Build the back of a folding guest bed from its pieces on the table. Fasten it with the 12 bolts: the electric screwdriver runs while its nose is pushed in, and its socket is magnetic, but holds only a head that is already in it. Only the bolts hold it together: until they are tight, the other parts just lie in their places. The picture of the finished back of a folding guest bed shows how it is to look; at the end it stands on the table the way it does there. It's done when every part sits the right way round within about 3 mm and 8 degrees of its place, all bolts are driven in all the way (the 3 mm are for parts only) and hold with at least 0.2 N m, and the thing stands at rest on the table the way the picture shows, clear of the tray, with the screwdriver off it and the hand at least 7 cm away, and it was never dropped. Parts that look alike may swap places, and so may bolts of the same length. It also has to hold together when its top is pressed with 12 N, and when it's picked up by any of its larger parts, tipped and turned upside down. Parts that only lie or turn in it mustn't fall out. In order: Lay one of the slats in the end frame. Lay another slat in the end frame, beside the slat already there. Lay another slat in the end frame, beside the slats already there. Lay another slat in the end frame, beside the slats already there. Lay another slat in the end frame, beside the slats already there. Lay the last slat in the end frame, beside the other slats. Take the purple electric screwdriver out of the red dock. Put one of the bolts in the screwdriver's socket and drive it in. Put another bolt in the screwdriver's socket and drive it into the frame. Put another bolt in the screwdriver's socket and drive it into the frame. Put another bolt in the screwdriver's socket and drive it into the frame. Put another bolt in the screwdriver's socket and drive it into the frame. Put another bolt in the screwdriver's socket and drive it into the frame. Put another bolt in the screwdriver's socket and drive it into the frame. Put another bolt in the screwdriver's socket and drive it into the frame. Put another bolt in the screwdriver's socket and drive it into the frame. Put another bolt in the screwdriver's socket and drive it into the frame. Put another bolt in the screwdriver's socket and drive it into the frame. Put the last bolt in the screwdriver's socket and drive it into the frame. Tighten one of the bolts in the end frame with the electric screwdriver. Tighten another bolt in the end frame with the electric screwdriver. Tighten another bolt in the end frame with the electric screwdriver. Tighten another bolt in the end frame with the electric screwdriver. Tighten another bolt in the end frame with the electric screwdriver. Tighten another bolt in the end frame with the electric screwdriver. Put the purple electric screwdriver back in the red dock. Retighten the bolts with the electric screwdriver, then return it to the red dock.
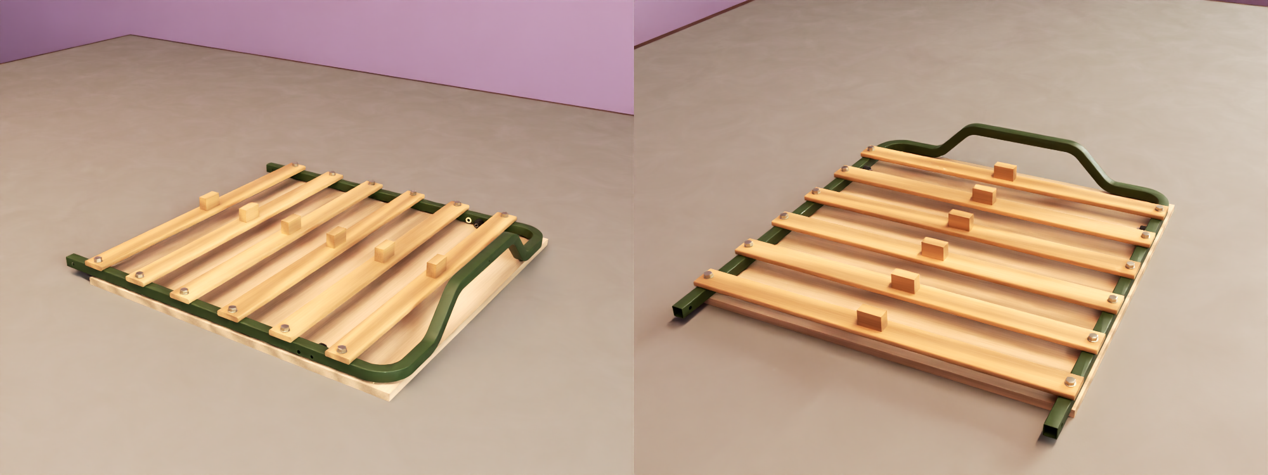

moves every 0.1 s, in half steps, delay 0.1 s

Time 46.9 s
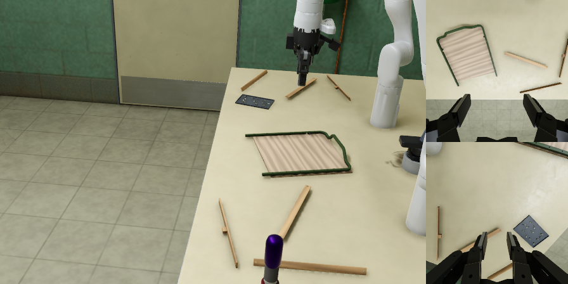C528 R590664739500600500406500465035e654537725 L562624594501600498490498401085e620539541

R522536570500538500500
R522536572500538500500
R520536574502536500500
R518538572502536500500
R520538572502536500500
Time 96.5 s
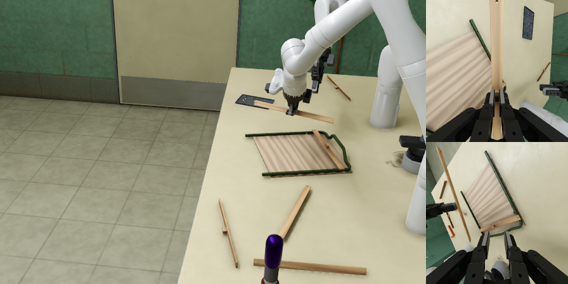C528 R592670684484581443537558573026e648538723 L568671643514579560532439573007e602550567

R546524594515524486500 L526522495483532514500
R548524593515524486500 L526522495483532514500
R550522593515526486500 L524522495484530516500
R550520591515526486500 L524520495484530516500
R548522591515524486500 L524520495484532516500
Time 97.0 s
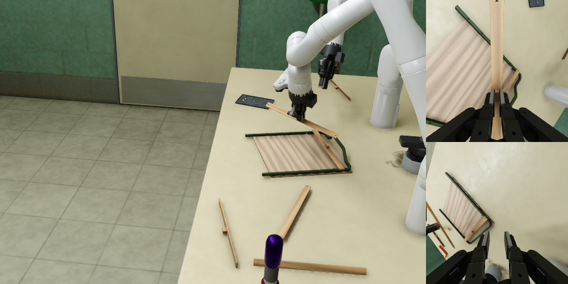C528 R605675709482589457560544567026e655536720 L574677641518589543560456567007e605551574

R548524591515524486500 L524520495483532514500
R548524591515526486500 L524522495483532514500
R548522591515526486500 L524522495484532516500
R548524591515524486500 L526522495484532516500
R550528591515524486500 L524520495484530516500
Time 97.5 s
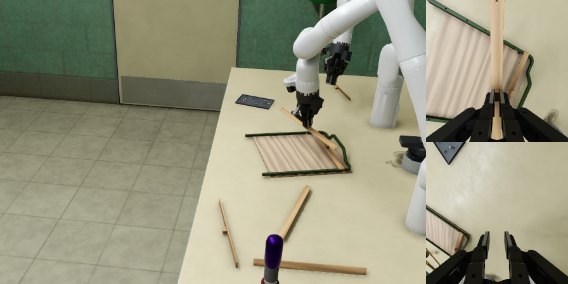C528 R618681733484595472578530555026e657536722 L581682640515596524583474550007e611552582

R550528593515526486500e495508533 L522520496483530514500
R550526593515526486500 L522522496483532514500
R550526593515526486500 L522524498486532516500
R548524593515524486500 L522528498486530516500
R548522593515524486500 L518534496487524511500
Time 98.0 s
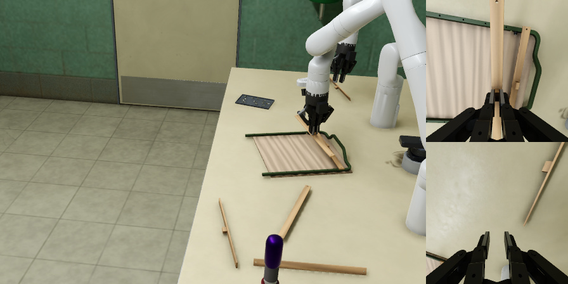C528 R631687755489598485591516539026e655538730 L586688640507599509595490529007e618554590

R550524591515526486500 L512544497491514507500
R545524584515524486500 L506546499496506504500
R537524566511518489500 L504540502
R525526544507510493500 L502524502
R511528525506506495500 L502510500500500500500
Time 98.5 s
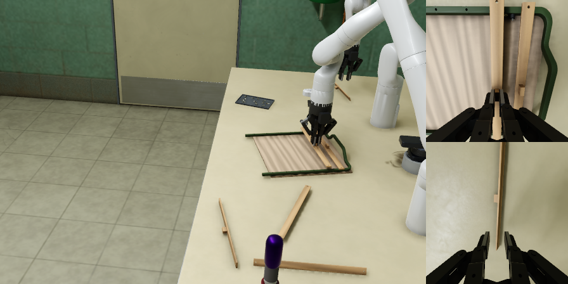C528 R644694778498600498598502519026e650543741 L589699639502600501599498517007e620559599

R501520510 L500502500
hold
R500502500
hold
hold
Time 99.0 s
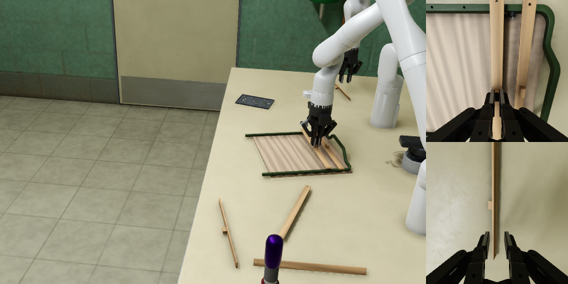C528 R645697780500600500598500517026e648545745 L589700639501600501599498517007e619559600

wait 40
R500506500
R500518498500502500500 L498502500
R500532496500504500500 L498506498
R498540496500504500500 L498506498
R498538496 L500506500
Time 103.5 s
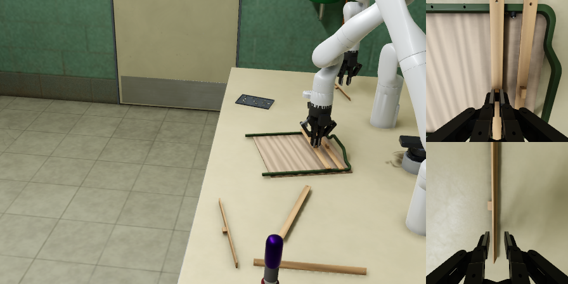C528 R645700780500600500599500517026e647547749 L589700639501600501599498517007e619560600

R500532496500502500500
R500522500 L500506500
L500504500
L500504500
hold
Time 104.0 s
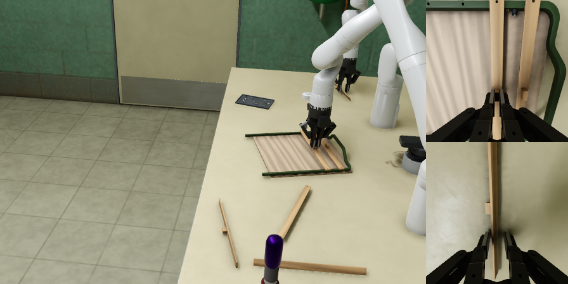C528 R645708779500600499599500515026e645551756 L589702639501600501599498517007e619560600

R500500500500500500474
hold
hold
hold
hold
hold
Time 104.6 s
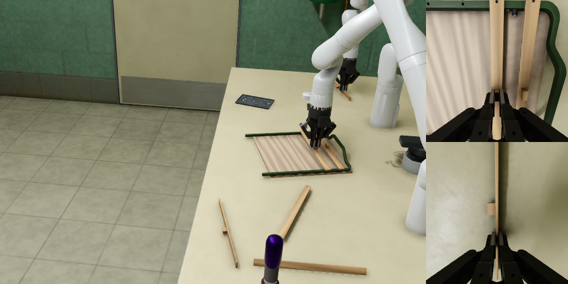C528 R645708779500600499599500514004e645551756 L589702639501600501599498517007e619560600

hold
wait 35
R500492500
R500476498
R499458494500498502500 L500502500500500500519
R495446487498496502500
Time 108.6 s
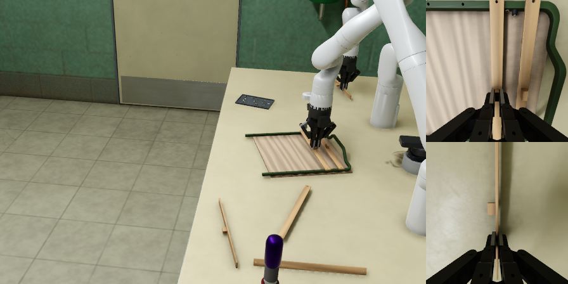C528 R644705779500600500599500515003e646550754 L589702639501600501599498517007e619560600

R485440469494490503500
R472444447490484503500
R462452426486480503500 L500492500
R456462412485476506500 L500476500e513488491
R452466409485474508500 L498460500502498500500
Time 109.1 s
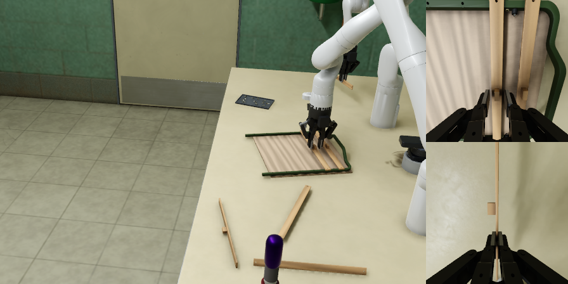C528 R638691766497600492596505527003e650541736 L589701639502600501599498517026e619560600

R448468407483474508500 L496448500504494498500
R448466411485474508500 L488444499505488493500
R450466409485474508500 L484450498509480489500
R450464409483474508500 L479460496513474487500
R452464407483472508500 L479468496515470486500
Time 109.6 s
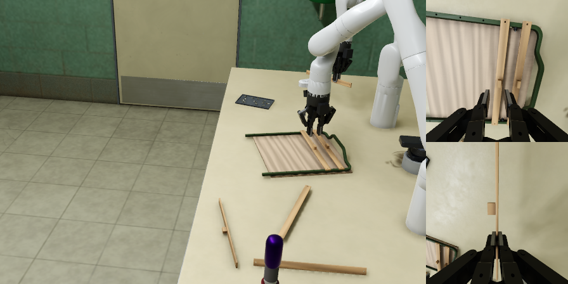C528 R624682741494597478586516548003e654537723 L586688639506600507596492528026e619554592

R454466408483474508500 L477472496517468486500
R454470408483474510500 L479472496516470484500
R452474411483474512500 L478470498516470484500
R452480409483476512500 L478470498516470484500
R452484407483476512500 L477470496516470484500
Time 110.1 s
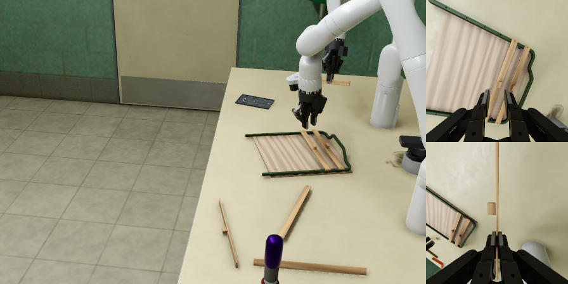C528 R612673717494593463570530565003e656536717 L580680638515596525582474551026e613551581

R451486405483476514500 L477470496516468484500
R449490405484476516500 L477470496517468486500
R449492403484478516500 L475472497515470486500e493492471
R451494403484478518500 L477472496516470484500
R452496407486478518500 L475472495516470484500
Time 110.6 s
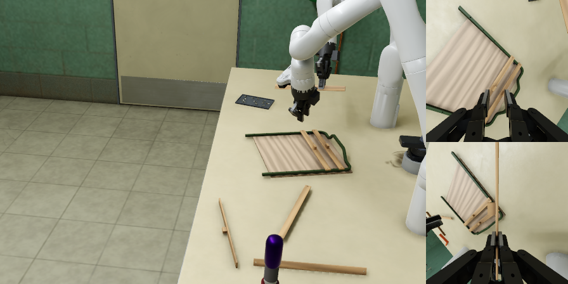C528 R599670691493586450550547573003e651536718 L574672637517589543560456567026e609548571

R452498407486480518500e457514527 L473472495517470486500
R449500405484480518500 L476474499517470486500
R451500405484480518500 L477474496517468486500
R452498407484480518500 L475472497517468486500
R454498410486480518500 L476472499515470486500
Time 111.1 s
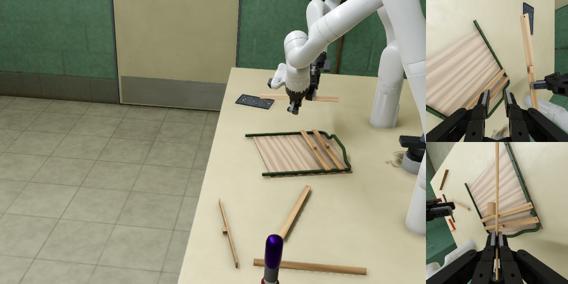C528 R587670668492579439529560574003e638540723 L568665636514580558535441573026e607547563

R457498418486482516500 L474474499514470484500
R463498434489486513500 L478480504515474486500
R471500453491490511500 L485498514511482491500
R483502470495494507500 L494512523508488495500
R491502487 L498520522
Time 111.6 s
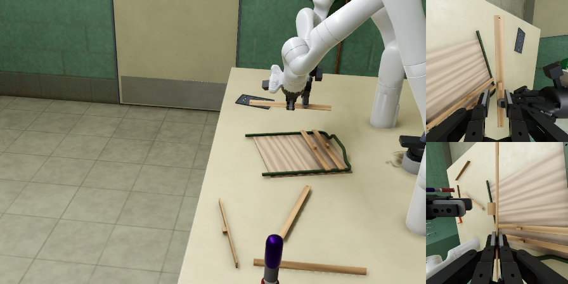C528 R577670647494571430509571570003e623547727 L562660638507570571509429570026e606546559

L500516516
L501510510
L498502502500500500500
L500500500
hold
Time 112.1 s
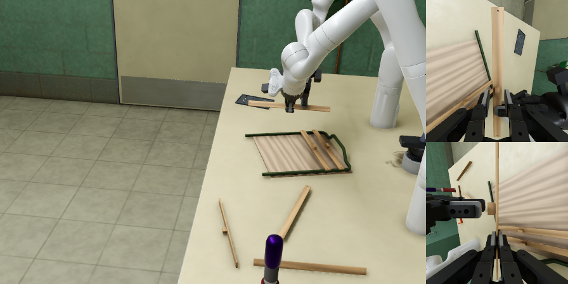C528 R576670646493570429508571570003e622548727 L562663640506570571507428569026e603548560

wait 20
L500502502
L503508508
L503514514
L506516515
L503512512
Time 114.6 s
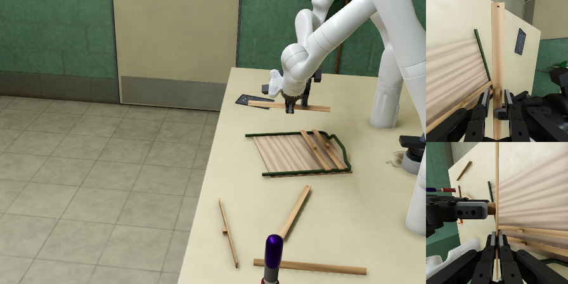C528 R576670646493570429508571570003e622548727 L563665642506570571507428569026e602549561

L503504508502500500500
hold
hold
L500500498500500500474
hold
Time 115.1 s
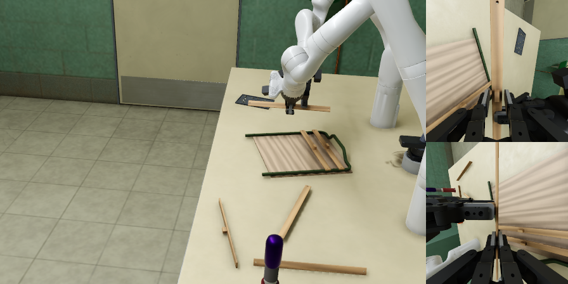C528 R576670646493570429508571570003e622548727 L563666644506569572507428569026e601550562

hold
hold
hold
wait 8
R500500500500500500520
hold
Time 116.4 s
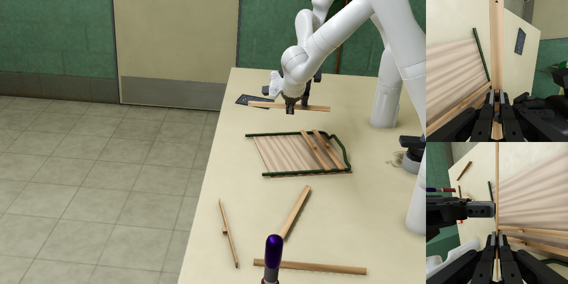C528 R576670646493570429508571570003e622548727 L563666643506569572507428569007e601550562

hold
hold
L500500502
hold
R501496506
R500486516
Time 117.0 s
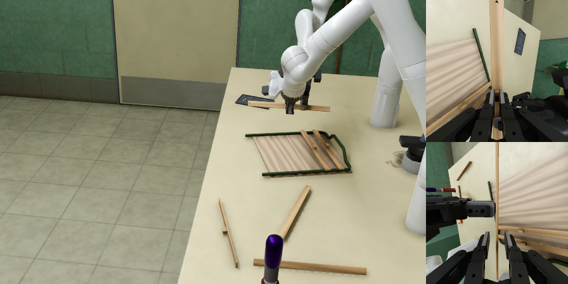C528 R576670646493570429508571570026e622548727 L563666643506569572507428569007e601550562

R501474530
R503462544
R504452560 L502502498498502502500
R504446572 L504504498496508504500
R506446578 L506508497493514507500
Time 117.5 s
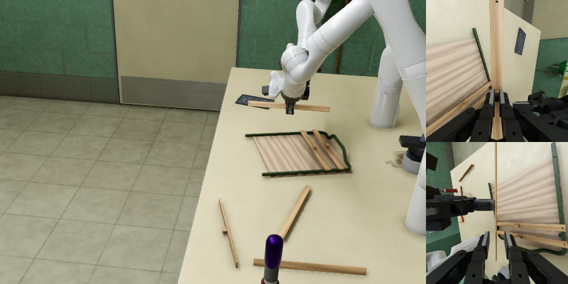C528 R577662656493570429508571570026e632543727 L563666643506570572508428569007e601550562

R509448582 L508514495489520509500
R509450584498498500500 L513518495487526511500
R507450586 L513520495485530514500e507506531
R507454580 L514522497483532514500
R506460570 L513522495481532514500
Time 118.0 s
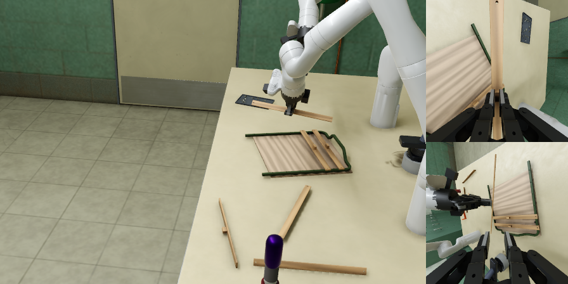C528 R579649675492570429508571570026e646539726 L565669642512576564526435572007e602551567

R504470554 L513520495484530516500
R502478536 L513522495484532516500
R502488520 L512522495484532516500
L511522495483532514500
R498500502 L513520495483530514500
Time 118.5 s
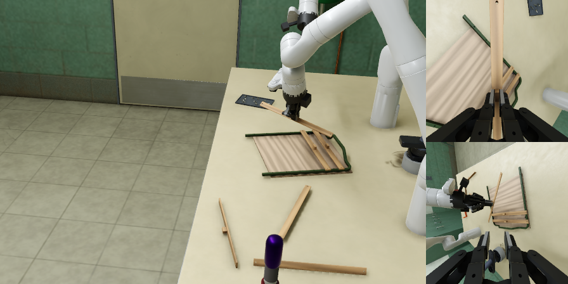C528 R580640690493570429507571570026e649538726 L569676641517587546558453567007e604552574

L513522495484530516500
L513522495484532516500
L511522493484532516500
L511522493484530516500
L513522495484532516500
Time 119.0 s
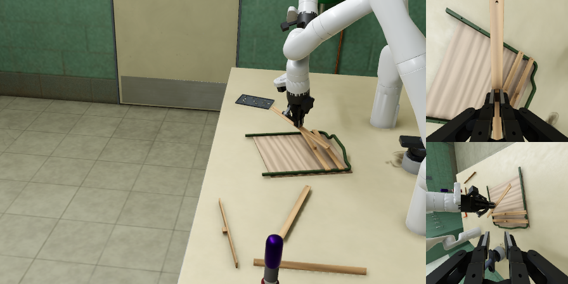C528 R580640690493570429507572570026e648539727 L572681640516594529579470554007e607554582

L513522495484532516500
L513520495484530516500
L513524495483530514500
L513528495483530514500
L509536493487524511500
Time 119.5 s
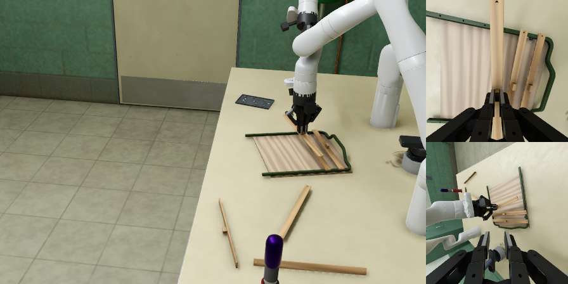C528 R580640690493570429507572569026e648539727 L576688638507599509595490529007e613556591

L506544497493514509500
L504544498496508504500
L504540500
L500524502
L500512500
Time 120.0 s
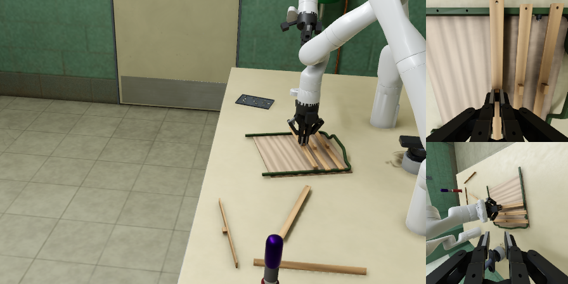C528 R580640690493570429507572569026e648539727 L578698637502600502599498516007e614560598

hold
hold
hold
L500500500498500500500
hold
L500500500
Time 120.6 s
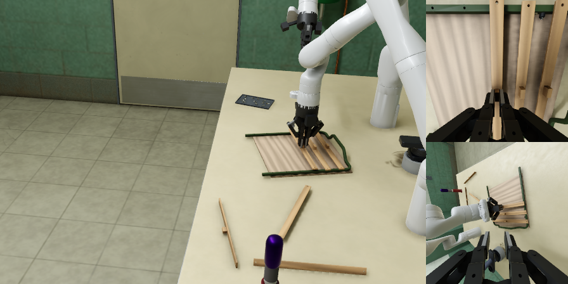C528 R580640690493570429507572569026e648539727 L578700637502600502599498516007e614561599

hold
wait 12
L500502500
L500504500
L500506500
L500506500
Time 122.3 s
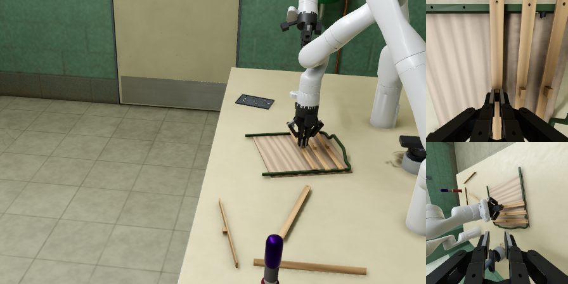C528 R580640690493570429507572569026e648539727 L578700637501600501599498516007e614562599

L500506498
hold
L500504498
hold
L502504500
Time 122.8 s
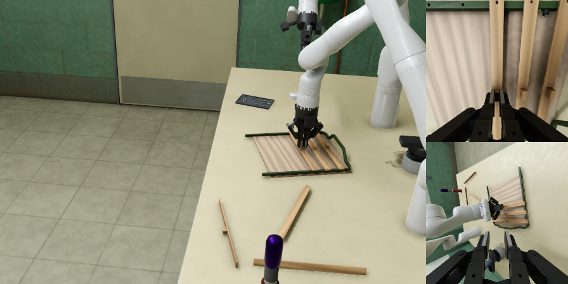C528 R580640690493570429507572569026e648539727 L577701637501600501599498516007e613562600

hold
hold
hold
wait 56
L500500500500500500519
hold
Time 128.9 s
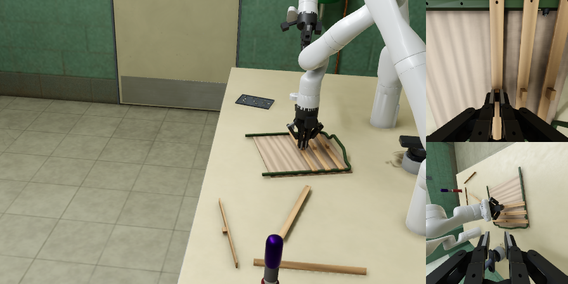C528 R580640690493570429507572569026e648539727 L578702637502600501599498516007e613562600

hold
hold
hold
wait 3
L498494500
L498480500
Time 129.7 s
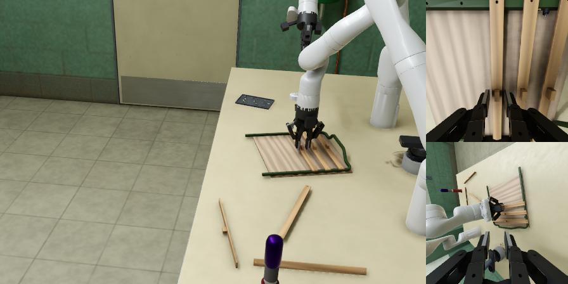C528 R580640690493570429507572569026e648539727 L578702637502600501599498516026e613562600

L497462494500502500508
L496452482500504500500e517472472
L492456459500506500500
L487472431500510500500
L480486410500514500500
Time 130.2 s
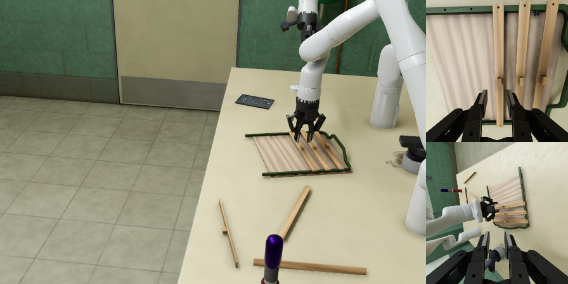C528 R580640690493570429507572569026e648539727 L577692633501600501599499514034e616557594

L477494400500518500500
L479498396500518500500
L478500394500518500500
L476498394500518498500e484482441
L477496396500516498500
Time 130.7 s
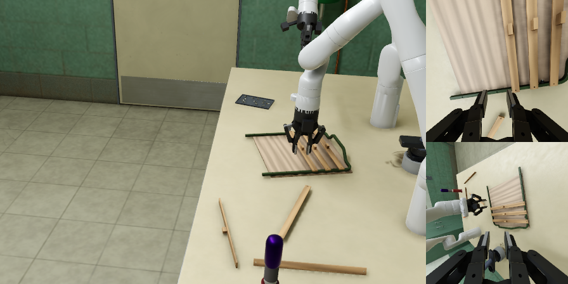C528 R580640690493570429507572569026e648539727 L571691606501600501600499498034e611550577

L479496396500516500500
L479500396500518500500
L477502396500518500500
L477502398498516500500
L475500400498516500500
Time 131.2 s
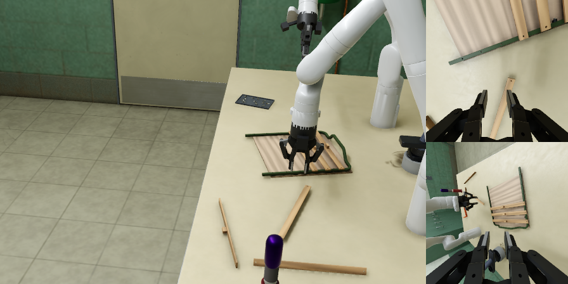C528 R580640690493570429507572569026e648539727 L565690578502600501598498481034e607546560

L475496398500518500500
L475496398500518500500
L475498398500516500500
L478502406500514500500e485506455
L481508422500512500500
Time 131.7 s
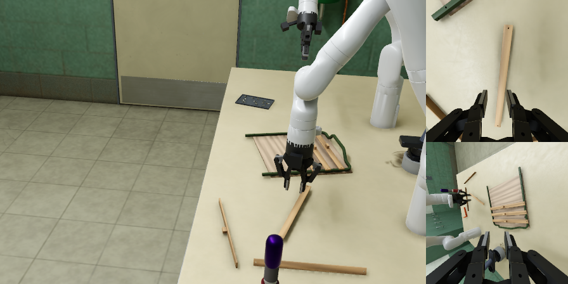C528 R580640690493570429507572569026e648539727 L559690551502600501594499466034e603546544

L486516447498508500500
L495522472498504500500
L499520490
L500512498
L500504500
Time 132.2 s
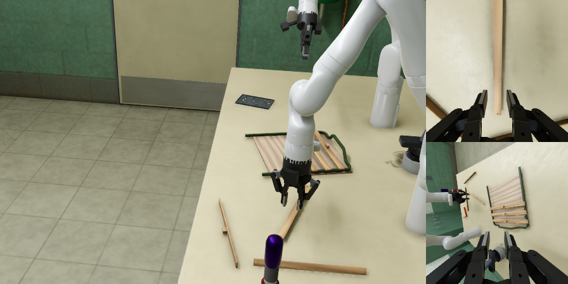C528 R580640690493570429507572569026e648539727 L556694538502600501591498459034e598548537

hold
hold
hold
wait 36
L500510500
L500522498
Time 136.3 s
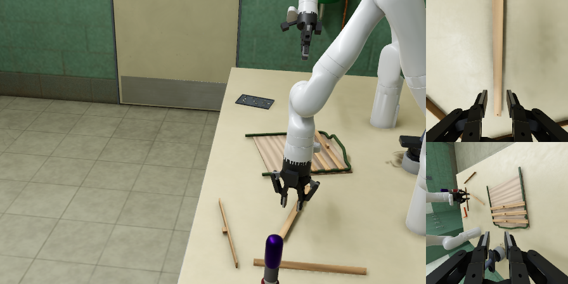C528 R580640690493570429507572569026e648539727 L556694538502600500591498459034e598548538

L502536496500500498500
L499540494
L502538496
L500528498
L498516500
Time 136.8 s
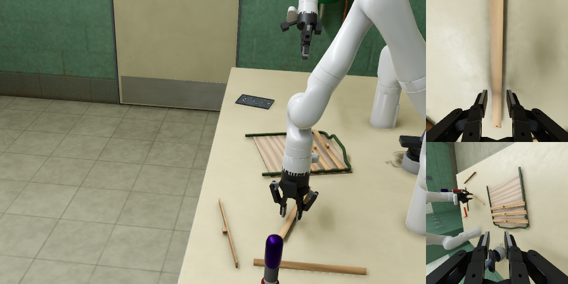C528 R580640690493570429507572570026e648539727 L556703537503600500591497459034e591553537

L500508500
hold
hold
L500498500500500500466
hold
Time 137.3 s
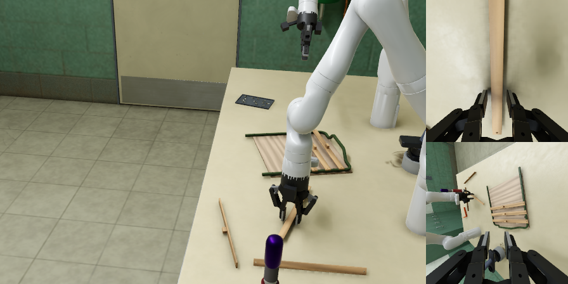C528 R580640690493570429507572570026e648539727 L556705537503600500591498459034e589554537

hold
hold
hold
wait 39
L500494500
L500480500
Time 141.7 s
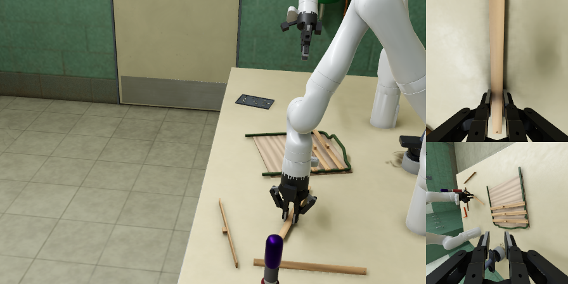C528 R580640690493570429507572569026e648539727 L556705537503600500591498459018e589554537

L500462504502498500500
L503450510504496498500
L504448518508490495500
L505456530513482491500
L510470541519476486500
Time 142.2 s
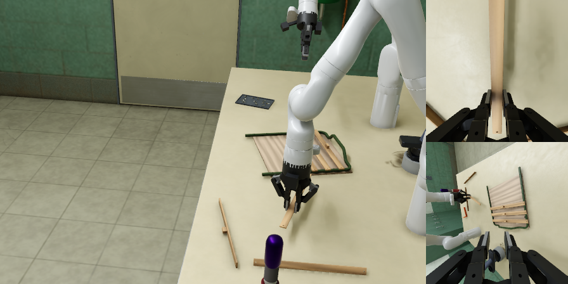C528 R580640690493570429507572569026e648539727 L556695539504600503593498463018e597549536

L511480545521474486500
L511486547523474485500
L511486547523472485500
L509486549523472485500
L509486549523472487500e493506487
